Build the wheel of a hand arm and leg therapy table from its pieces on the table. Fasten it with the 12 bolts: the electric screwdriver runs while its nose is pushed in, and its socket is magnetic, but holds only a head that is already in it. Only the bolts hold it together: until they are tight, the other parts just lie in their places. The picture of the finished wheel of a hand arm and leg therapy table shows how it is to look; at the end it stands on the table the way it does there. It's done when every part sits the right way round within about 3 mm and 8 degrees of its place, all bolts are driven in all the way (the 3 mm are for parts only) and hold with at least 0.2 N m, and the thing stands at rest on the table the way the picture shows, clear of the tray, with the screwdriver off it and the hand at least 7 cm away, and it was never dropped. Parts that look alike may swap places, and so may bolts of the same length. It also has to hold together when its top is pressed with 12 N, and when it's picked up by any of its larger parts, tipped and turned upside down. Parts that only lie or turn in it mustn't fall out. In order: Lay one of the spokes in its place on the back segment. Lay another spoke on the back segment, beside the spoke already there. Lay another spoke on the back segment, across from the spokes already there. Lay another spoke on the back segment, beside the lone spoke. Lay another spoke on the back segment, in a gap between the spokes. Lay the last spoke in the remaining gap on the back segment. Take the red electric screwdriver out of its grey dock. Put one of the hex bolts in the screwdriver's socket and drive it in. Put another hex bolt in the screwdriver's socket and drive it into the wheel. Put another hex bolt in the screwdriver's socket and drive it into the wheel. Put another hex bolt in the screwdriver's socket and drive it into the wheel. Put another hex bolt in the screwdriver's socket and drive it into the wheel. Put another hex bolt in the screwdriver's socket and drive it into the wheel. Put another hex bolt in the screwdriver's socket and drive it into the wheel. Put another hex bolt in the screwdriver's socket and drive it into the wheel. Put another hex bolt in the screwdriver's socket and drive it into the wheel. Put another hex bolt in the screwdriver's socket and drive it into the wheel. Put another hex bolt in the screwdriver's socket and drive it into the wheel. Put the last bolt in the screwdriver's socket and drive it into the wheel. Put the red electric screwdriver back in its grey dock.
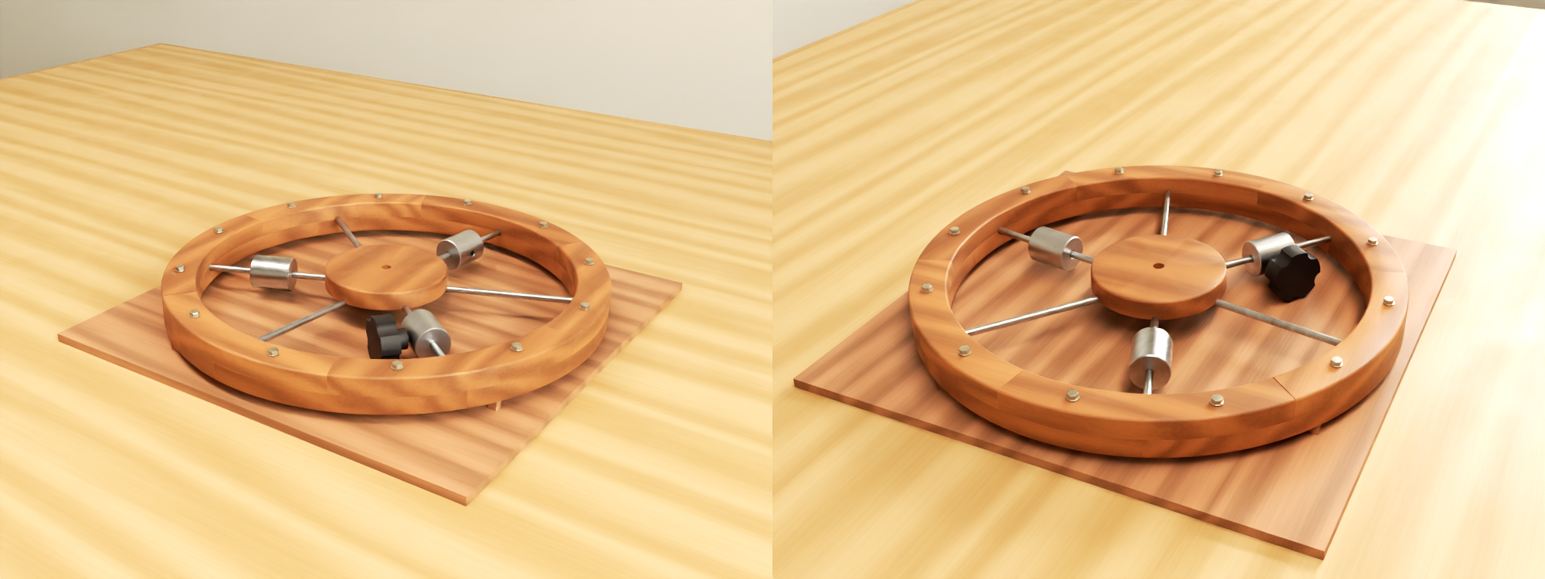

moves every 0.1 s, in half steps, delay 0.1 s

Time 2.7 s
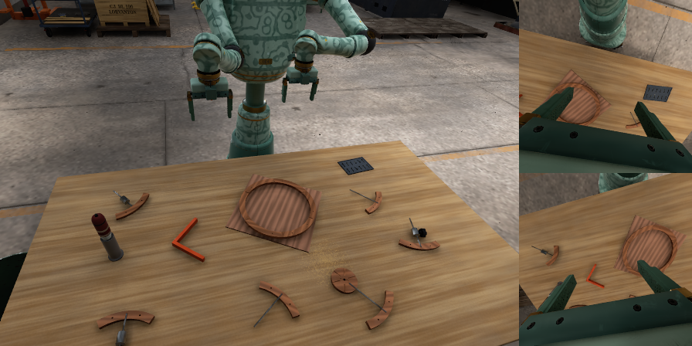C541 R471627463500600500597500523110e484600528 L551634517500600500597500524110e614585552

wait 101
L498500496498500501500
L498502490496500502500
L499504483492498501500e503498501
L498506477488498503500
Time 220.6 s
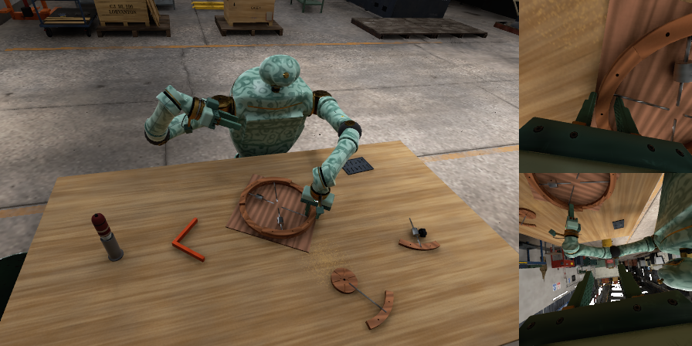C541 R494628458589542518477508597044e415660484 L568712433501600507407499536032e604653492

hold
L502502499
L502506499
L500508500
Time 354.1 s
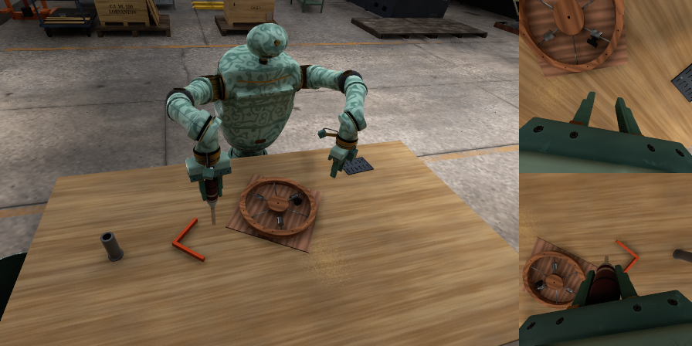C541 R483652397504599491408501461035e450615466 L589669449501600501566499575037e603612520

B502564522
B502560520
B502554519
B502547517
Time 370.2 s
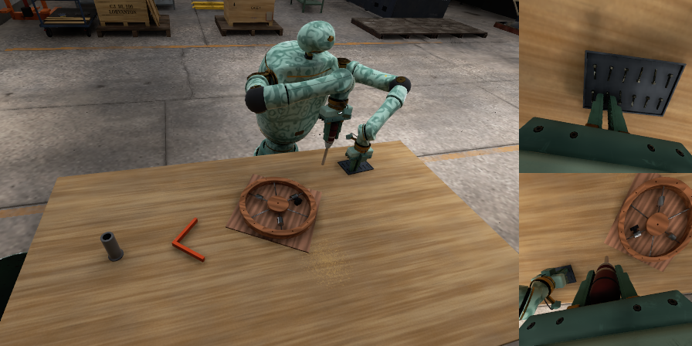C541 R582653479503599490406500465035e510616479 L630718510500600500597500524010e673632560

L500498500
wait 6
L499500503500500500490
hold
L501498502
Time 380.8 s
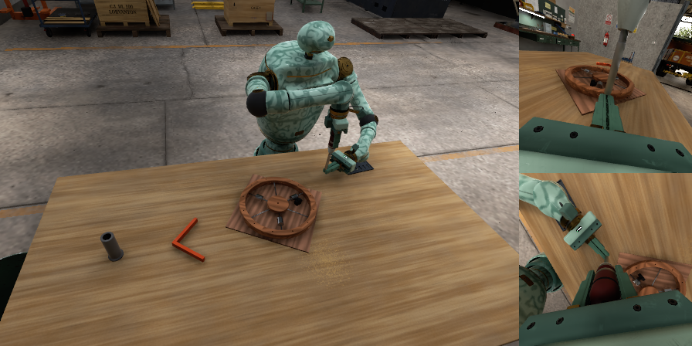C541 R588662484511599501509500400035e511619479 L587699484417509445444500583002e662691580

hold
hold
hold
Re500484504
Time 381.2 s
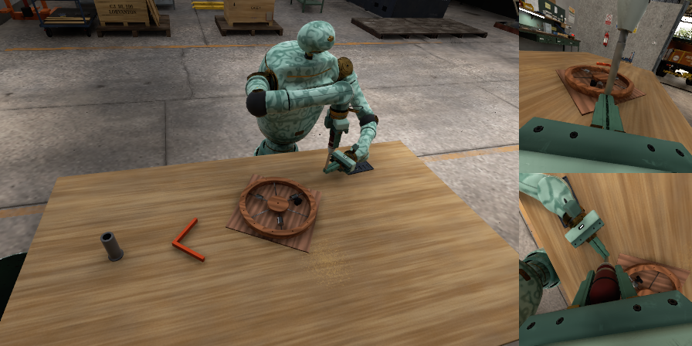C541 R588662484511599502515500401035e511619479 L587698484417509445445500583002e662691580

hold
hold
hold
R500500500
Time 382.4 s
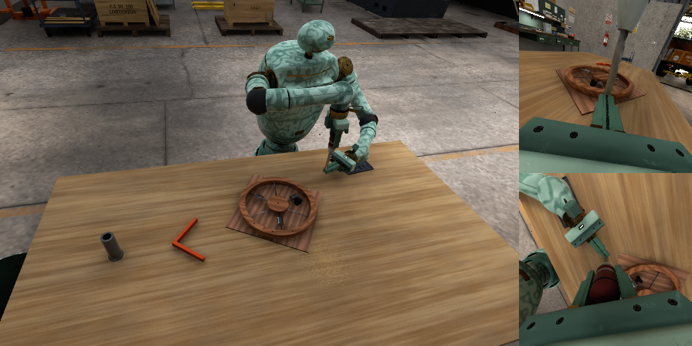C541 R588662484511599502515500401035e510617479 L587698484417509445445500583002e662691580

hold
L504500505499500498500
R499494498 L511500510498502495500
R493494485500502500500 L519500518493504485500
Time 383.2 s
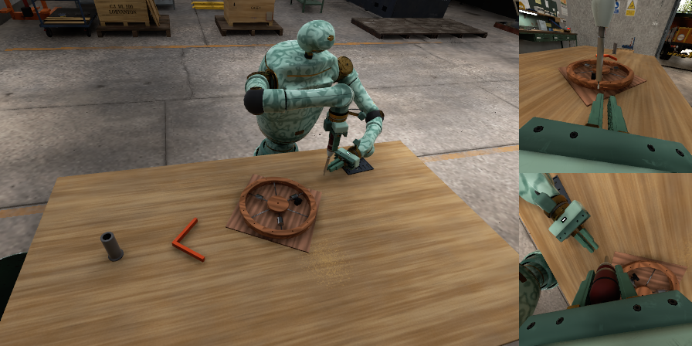C541 R585663475511599501506501400035e506618479 L594699489418525448452521585009e674680582

R470502419498542501500 L532508532482518440500
R467502418498546501500 L533508533482524442500
R465502417498548501500 L535510533484528441500
R464506422498544501500 L533510529487532442500
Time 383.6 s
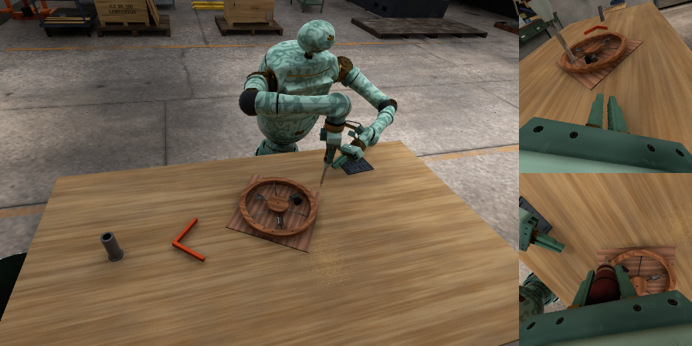C541 R579664459510599498479501402035e504619479 L600701495426549453476546586009e681667581

R466510425500538500500 L533508529488534444500
R471514441500528500500 L532508532491536447500
R475514454497518499500 L535508533494538448500
R484512470497508499500 L533508533497542449500
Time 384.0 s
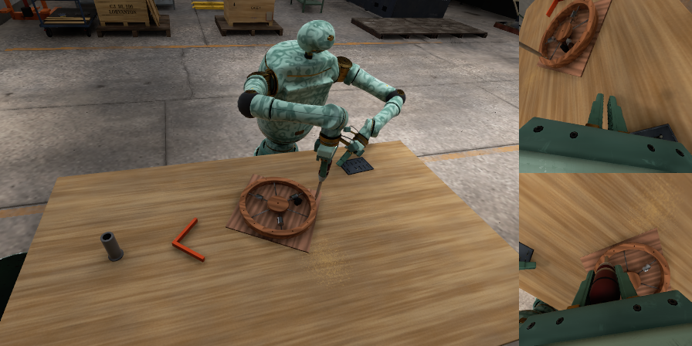C541 R571667442509599496451501413035e503621479 L608704503445576465524555580009e684650576

R490508483 L535508533499544450500
R497504493 L536508532503546453500
R499498498 L536506532504548456500
L535504534508550459500
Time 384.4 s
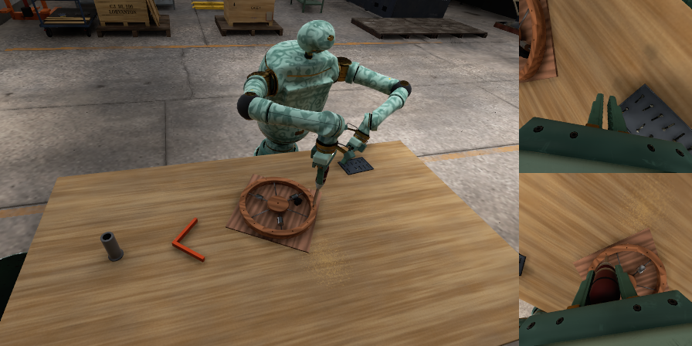C541 R570669438509599495449500414035e503622479 L616706509464590478562541567009e683641573

L535504534512552459500
R499496503 L532508532513548461500
L530512528513544466500
L523520521511534475500
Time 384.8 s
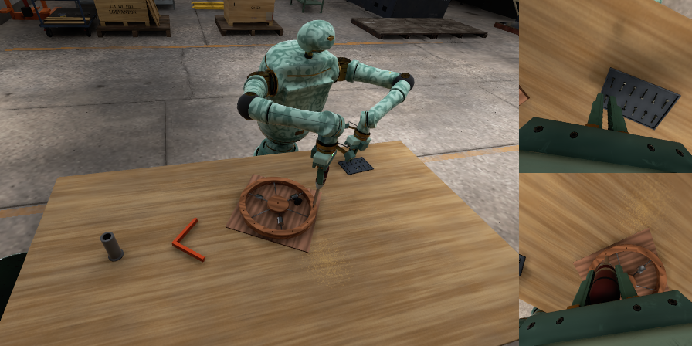C541 R570669438509599495449500414035e503622479 L624707515487599493590515541009e679630567

L514528511506520484500
L506530508503510492500
L502524504501504497500
L499514503
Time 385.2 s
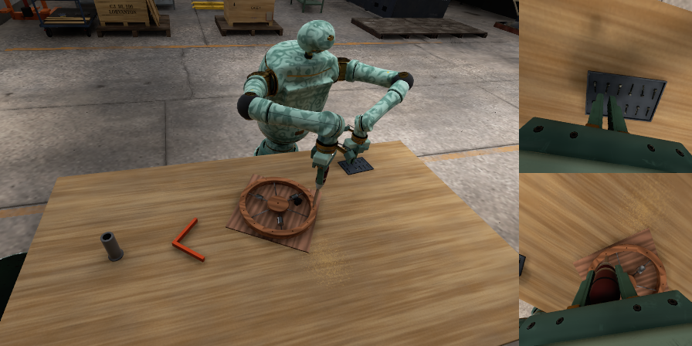C541 R570669438509599495449500414035e503622479 L628713518500600500597500524009e676628563

hold
hold
hold
hold
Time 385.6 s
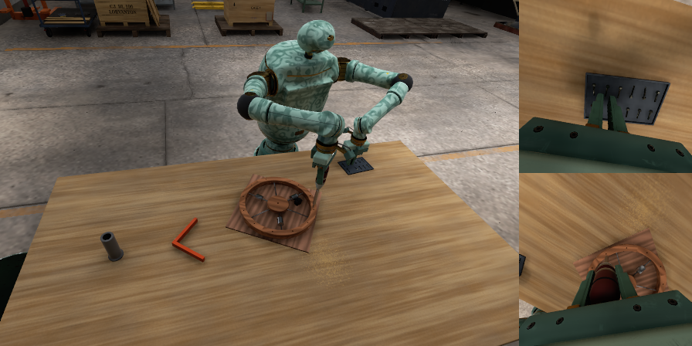C541 R570669438509599495449500414035e503622479 L628715518500600500597500524009e676629563

hold
hold
hold
hold
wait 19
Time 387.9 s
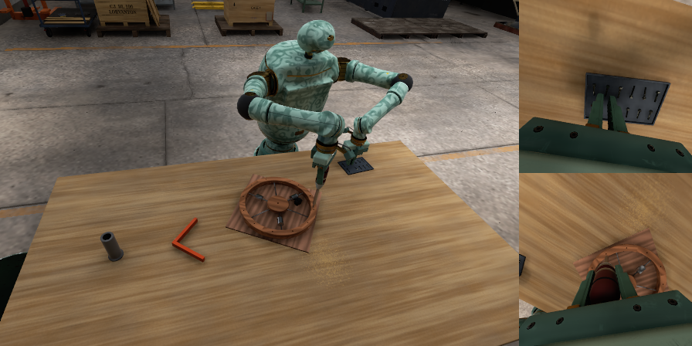C541 R570669438509599495449500414035e503622479 L627715518500600500597500524009e676629563

hold
hold
hold
hold
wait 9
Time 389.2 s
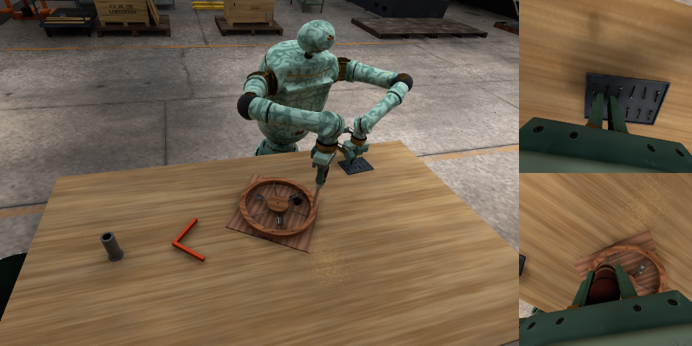C541 R570669438509599495449500414035e503622479 L627715518500600500597500524009e676629563

hold
hold
hold
hold
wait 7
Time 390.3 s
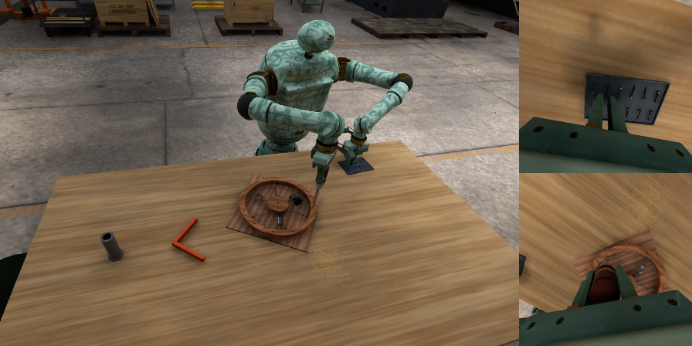C541 R570669438509599495449500414035e503622479 L627715518500600500597500524009e676629563

hold
hold
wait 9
R500498500
R504502498
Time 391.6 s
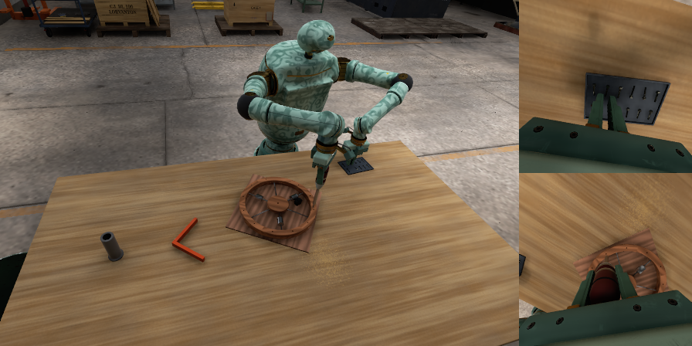C541 R570669438509599495449500414035e503622479 L627715518500600500597500524009e676629563

R506506499
R504506500
R501504502
R502504504
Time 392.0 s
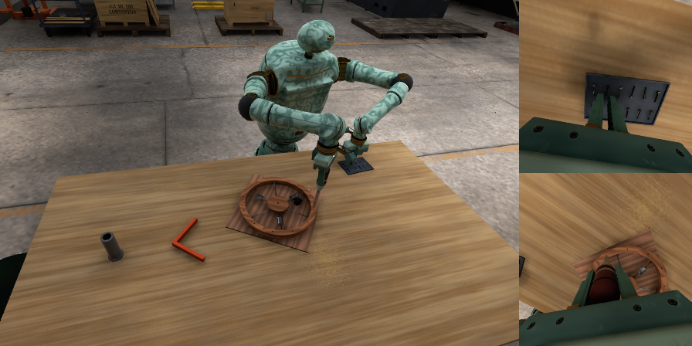C541 R571671438509599495450500414035e504623478 L628715518500600500597500524009e676630563

hold
R499500503
R496498502
R496498502
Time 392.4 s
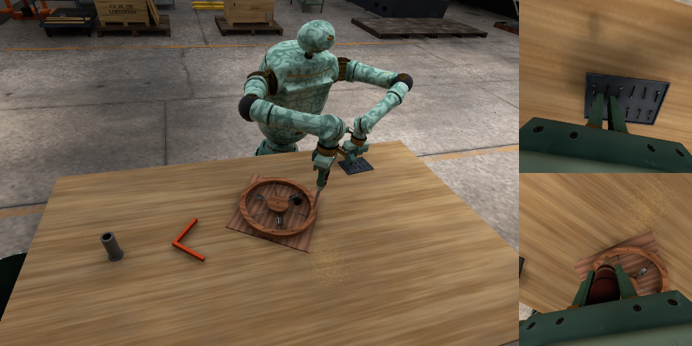C541 R571672438509599495449500414035e504624478 L627715518500600500597500524009e676629563

R499500503
R501502502
hold
hold
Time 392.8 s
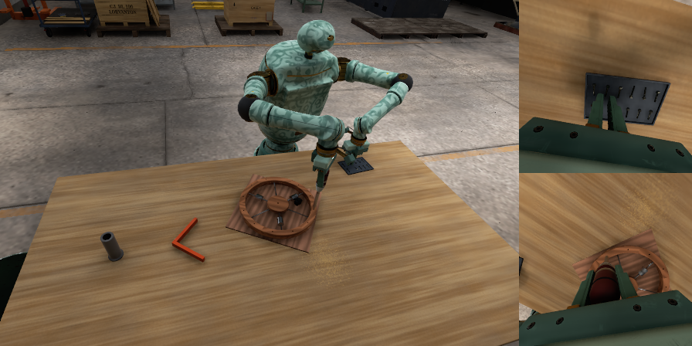C541 R571673438510599495449500414035e504624478 L627715518500600500597500524009e676629563

hold
hold
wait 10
R499498503
R500502500
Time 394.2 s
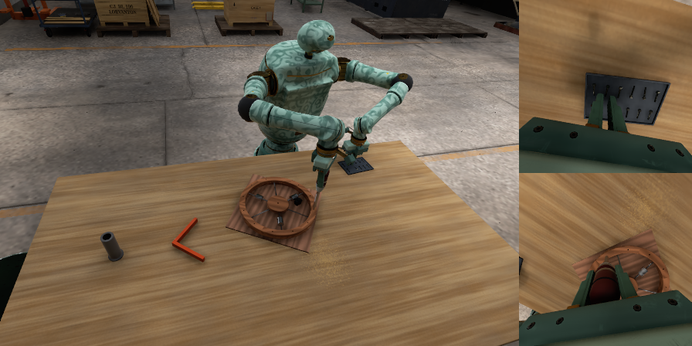C541 R571673438509599495449500414035e504624478 L627715518500600500597500524009e676629563

R500504500
R501504502
hold
hold
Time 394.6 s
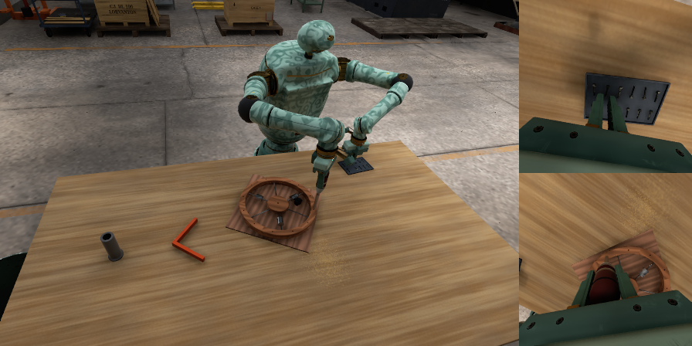C541 R571674438509599495449500414035e504625478 L627715518500600500597500524009e676630563

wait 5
R501498502
R501500502
R501500502
R501500502
R499500503
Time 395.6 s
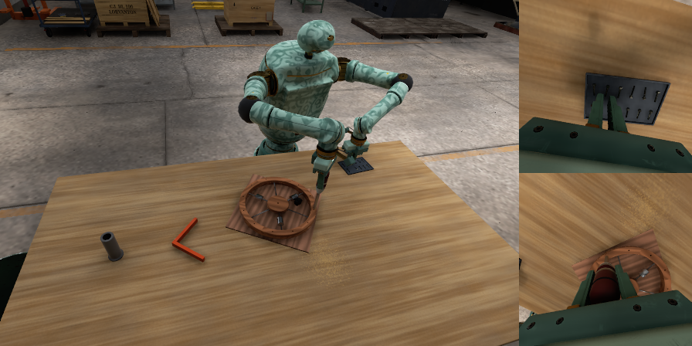C541 R571675438509599495449500414035e504625478 L627715518500600500597500524009e676629563

R499502503
hold
R499496503
hold
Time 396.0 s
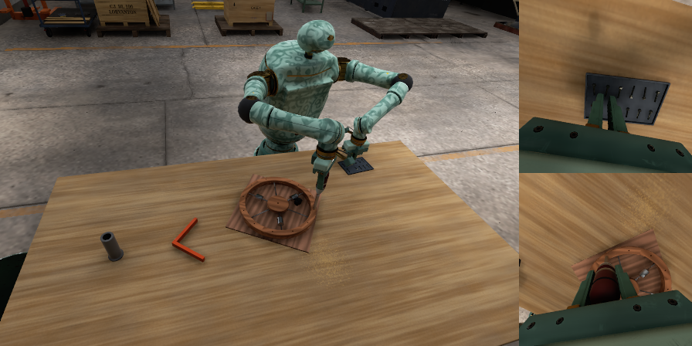C541 R571675438509599494450500414035e504625478 L627715518500600500597500524009e676630563

R500496500
hold
hold
hold
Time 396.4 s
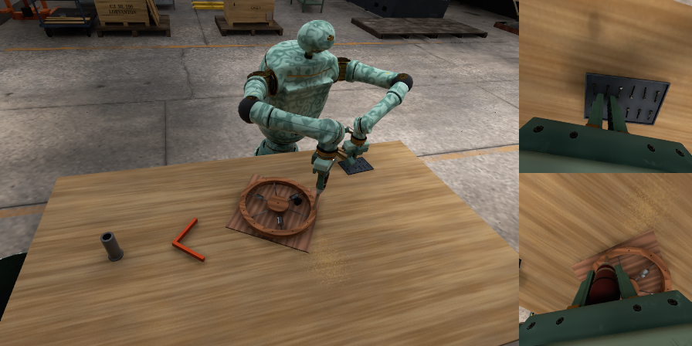C541 R571675438509599495449500414035e504625478 L627715518500600500597500524009e676630563

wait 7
R499498503
R499500503 L499502503
R498504501 L498506505
R498506501 L496510506
R499510503 L497510503
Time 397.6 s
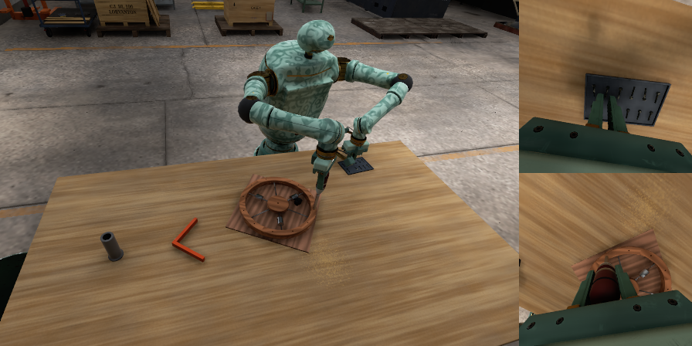C541 R571675438510599495450500414035e504625478 L627716519500600500597500524009e676630563

R503508501502502504500 L500508500
R504506500 L502508499
R502506504499500503500
R497506508 L500502500500500500491
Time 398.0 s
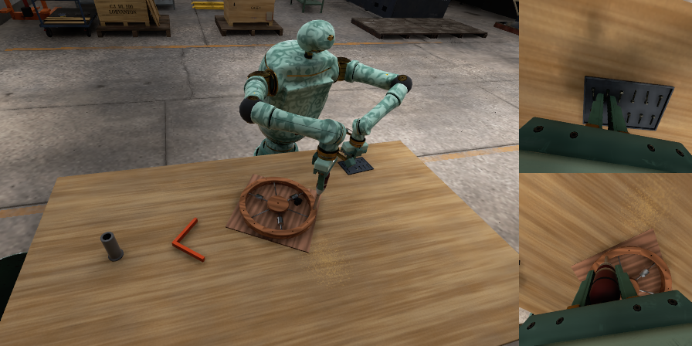C541 R572676438508600495449499414035e505625478 L627718519500600500597500524009e675631563

R494506505498500496500
R493506503
R494506501501500497500
R494506496504500498500
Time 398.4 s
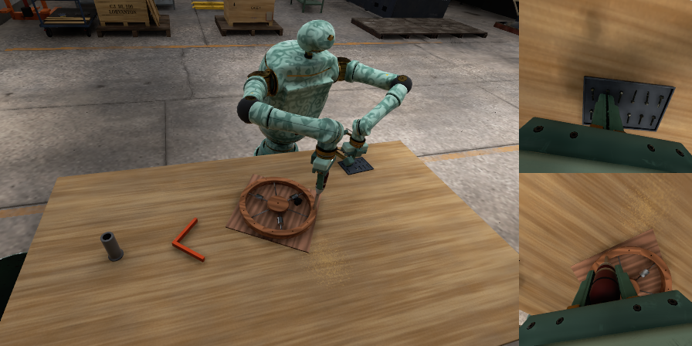C541 R571676438510599493449499414035e502626478 L627718519500600500597500524002e675632563

R495508494506500499500
R499508494
R503506497503500503500
R505506498502500505500
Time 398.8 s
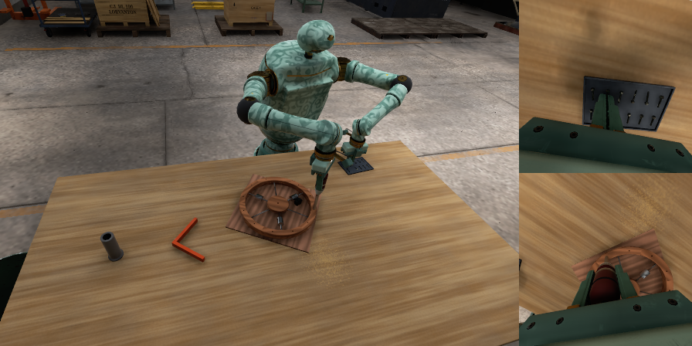C541 R571676437511599496449502414035e504626478 L627718519500600500597500524002e675632563

R506506499500500504500
R503506503497500503500
R499506503496500500500
R495506502
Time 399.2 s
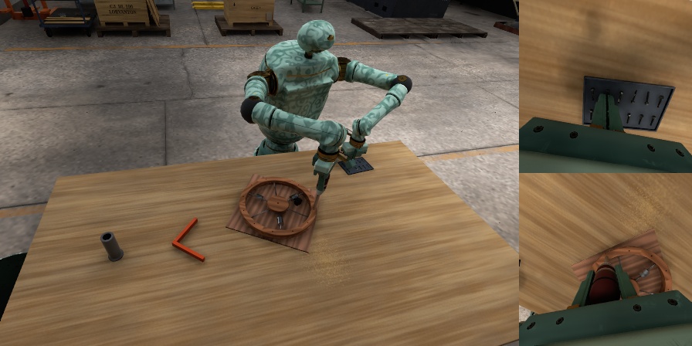C541 R572676437508600495449500414035e505625478 L627718519500600500597500524002e675632563

R496506500499500498500
hold
hold
R498506501
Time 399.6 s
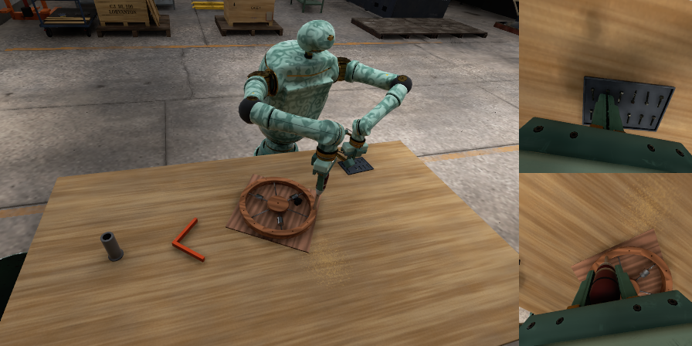C541 R571676438509599495449500414035e504626478 L627718519500600500597500524002e675632563

hold
hold
hold
hold
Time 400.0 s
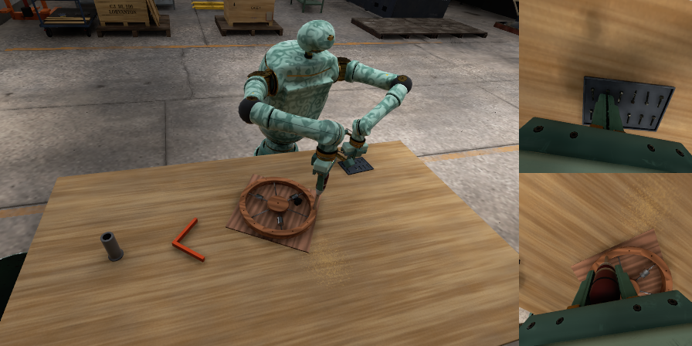C541 R571676438509599495449500414035e504626478 L627718519500600500597500524002e675632563

L498498501
L498492501
R498506501 L497484499499498503500
L491478495498492505500
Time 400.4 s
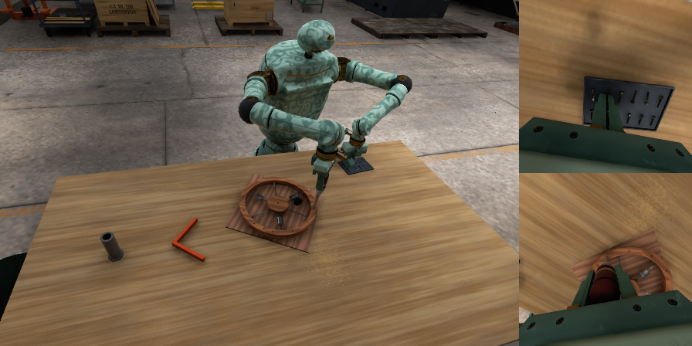C541 R571676438509599495449500414035e504626478 L627717519500600499597501524002e676631563

R498508501 L484476490497482512500
L476478480492470521500
R498506501 L469484475489462529500
L464488468489458534500
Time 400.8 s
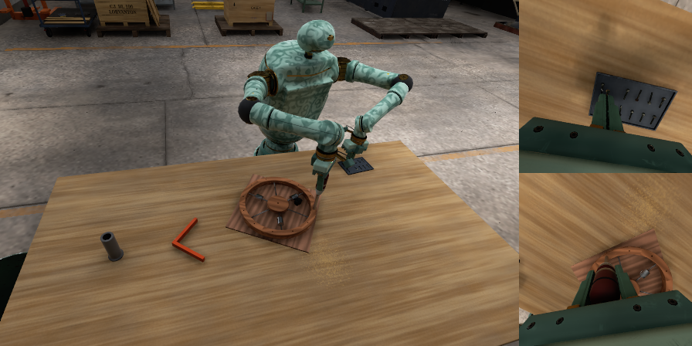C541 R571677438509599495449500414035e504626478 L624713517491600496593510536002e678632565

L463492466489454538500
R498506501 L463492466491454539500
L461490467495454542500
L464490468498454543500
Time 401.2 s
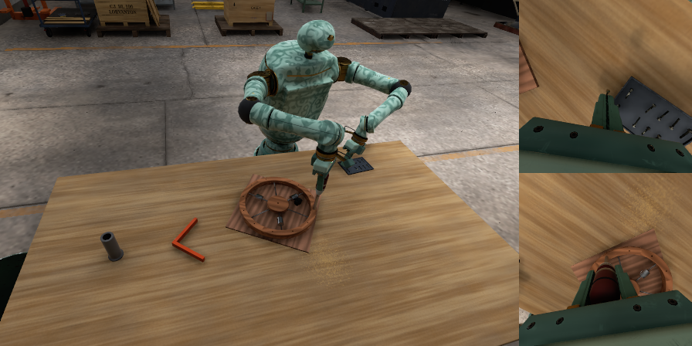C541 R571677438509599495449500414035e504626478 L616711510469593482570535562002e681641570

R498508501 L464488468499456547500
L464486468500458548500
R498506501 L464486468504462547500
L464484470507464549500
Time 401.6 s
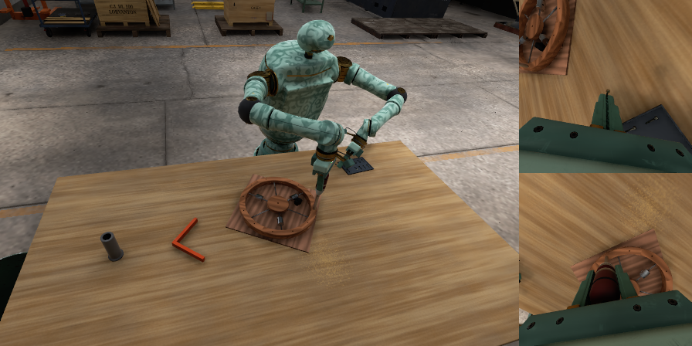C541 R571677438509599495449500414035e504626478 L607708502446577466526553581002e682656575

L464484468509466553500
L464486470511468554500
L464486470511470554500
L466484469513474553500
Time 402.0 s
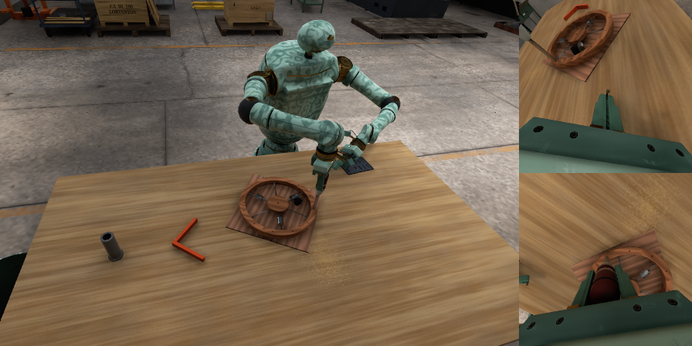C541 R571677438509599495449500414035e504626478 L600705496431558457489550586002e680665578

R498506501 L466484469516478554500
L466486469517480556500
L467486471517484556500
R498506501 L471486474515486552500
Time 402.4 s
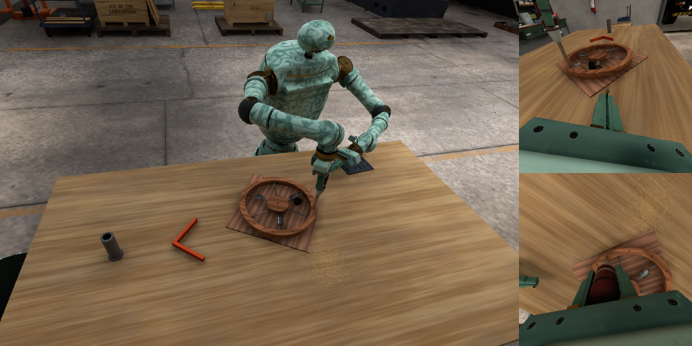C541 R571677438509599495449500414035e504626478 L592701488419530449455524586002e670683580

L475490478513488543500
L482492484510492531500
R498506501 L488494492506496519500
L495496498502498510500
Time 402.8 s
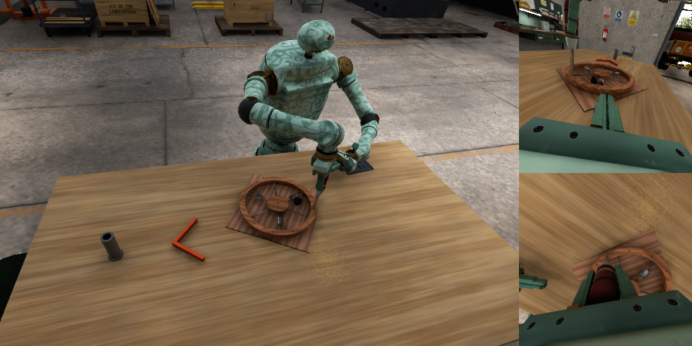C541 R571677438509599495449500414035e504626478 L588699484417511445445502584002e662691580

hold
R498506501
R498508501 L498500501
hold
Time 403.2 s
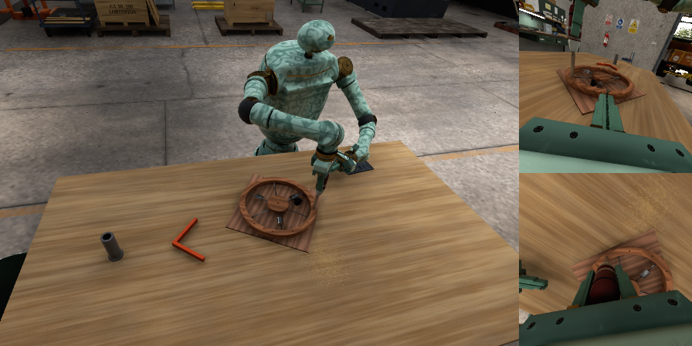C541 R571677438509599495449500414035e504626478 L587699484417509445444500583002e661692581

hold
hold
hold
hold
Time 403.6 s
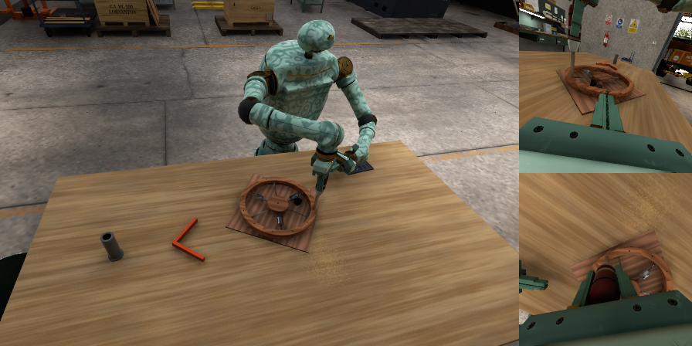C541 R571677438509599495449500414035e504626478 L587699484417509445444500583002e661692581

hold
hold
hold
R496508502
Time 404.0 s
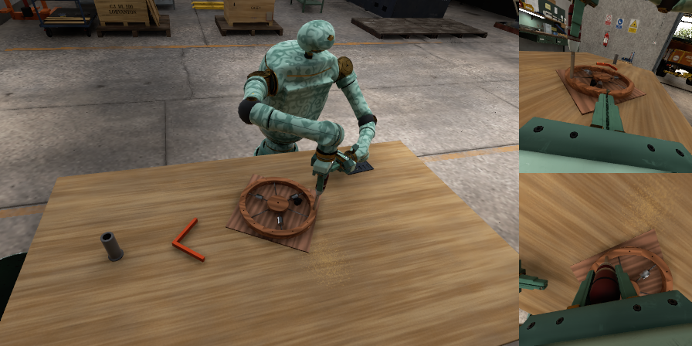C541 R571677438509599495450500413035e504626478 L587699484417509445444500583002e661692581

hold
R496506502
hold
hold
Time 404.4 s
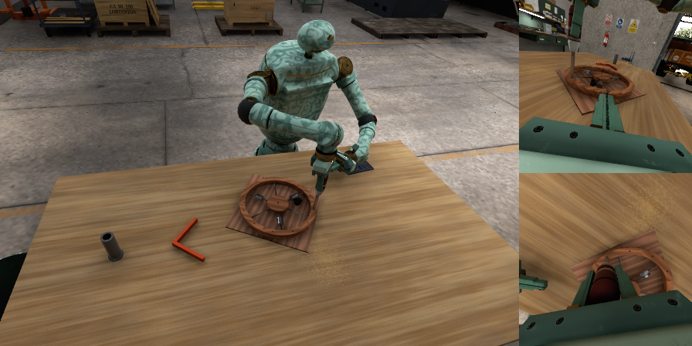C541 R571677438510599494449500414035e503627478 L587699484417509445444500583002e661692581

hold
hold
hold
hold
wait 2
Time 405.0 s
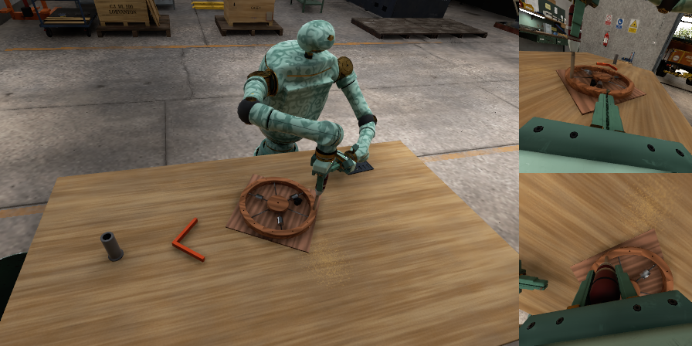C541 R571677438510599494449500414035e503627478 L587699484417509445444500583002e661692581

hold
hold
hold
hold
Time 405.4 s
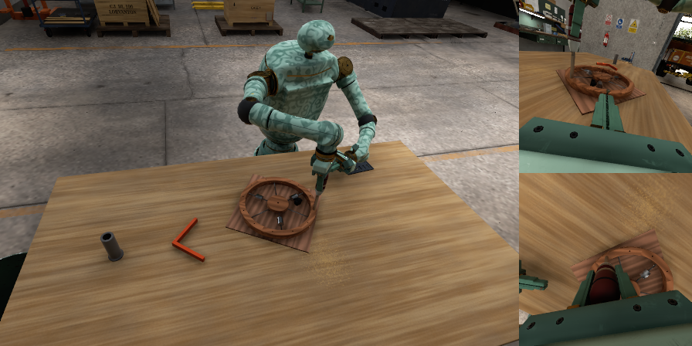C541 R571677438510599494449500414035e503627478 L587699484417509445444500583002e661692581

hold
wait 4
R498504501
R498500501501498502500
R498494501501496502500
